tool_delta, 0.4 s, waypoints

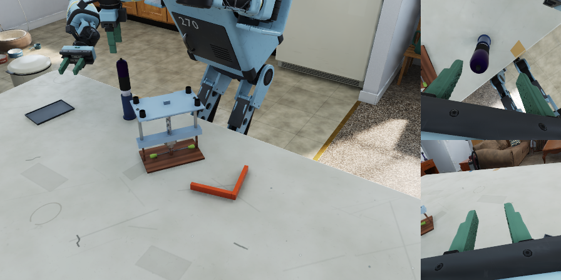R -488 586 1229, -10 16 -98, -99 0 10, 40. L -313 492 1228, -2 100 1, 0 -1 100, 80. Base. Camera 762, -1 58 81, 100 1 0

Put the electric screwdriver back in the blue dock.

R502500500500500500500 L501501497500500500500 B500500500
